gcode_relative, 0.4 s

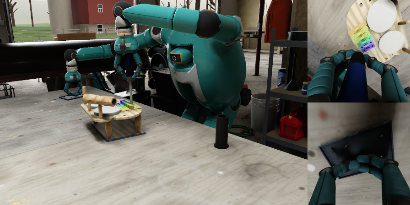R 509 -506 6, 0 -1 -100, -100 9 0, 0, tips 0 -6 128, 12 5 130, -12 5 130. L 535 128 206, -5 2 -100, 69 -72 -5, 17, tips 0 18 145, 12 -18 146, -12 -15 147. Base. Camera 1105 1008 383, -59 -76 -26, -79 62 -3

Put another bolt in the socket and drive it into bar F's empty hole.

T1 G91 G1 X0.4 Y0.9 Z17.6
T2 G91 G1 X0.0 Y0.0 Z0.0 A0.0 B0.0 C0.0 S2.0
